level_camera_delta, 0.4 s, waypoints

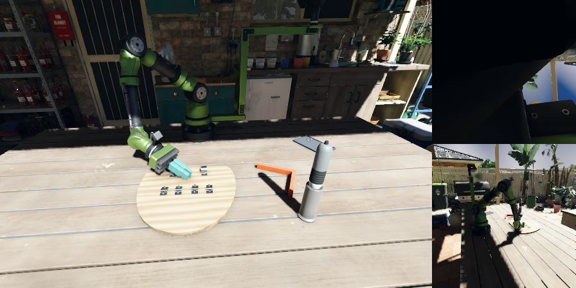R -104 392 535, 81 38 -44, 48 0 88, 6. Camera 422, -1 47 88, 100 2 0

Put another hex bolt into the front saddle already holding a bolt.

R499477501507496514497
